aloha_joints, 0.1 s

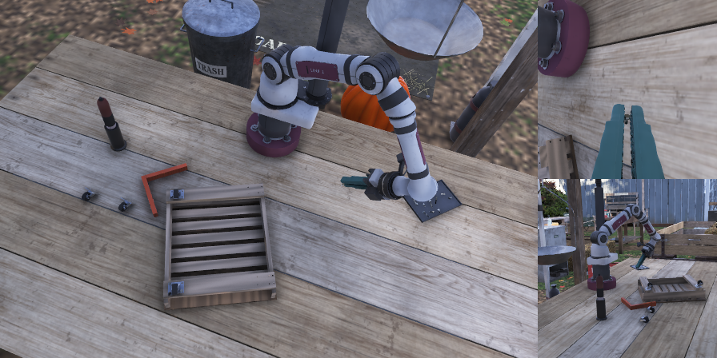R joints -63 55 86 -33 103 40, 133 260 72, -31 -64 -71, 2 74 -67, 6. Camera 806 200 986, -54 -13 -83, -33 94 7
[-1.103, 0.953, 1.493, -0.571, 1.793, 0.692, 0.07]

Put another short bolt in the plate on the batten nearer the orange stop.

[-1.052, 0.945, 1.569, -0.718, 1.842, 0.461, 0.00]
